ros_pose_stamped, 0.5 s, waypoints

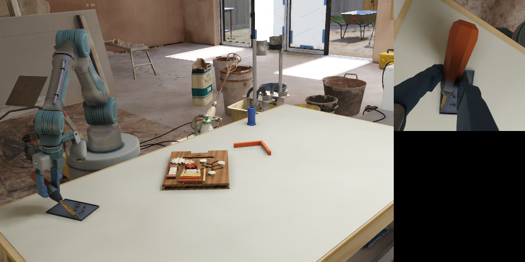R 388 -402 70, -17 -3 -98, -22 97 1, 33. Base. Camera 1688 -878 713, -71 62 -34, 67 74 -5
pose: {position: {x: 0.3885, y: -0.4022, z: 0.0699}, orientation: {x: 0.112, y: -0.990, z: 0.007, w: 0.086}}
gripper: {position: 0.0333}
base: {forward: 0.0000, left: 0.0000, turn_left: 0.000}

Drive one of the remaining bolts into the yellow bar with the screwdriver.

pose: {position: {x: 0.3938, y: -0.4024, z: 0.0613}, orientation: {x: 0.114, y: -0.992, z: 0.006, w: 0.059}}
gripper: {position: 0.0195}
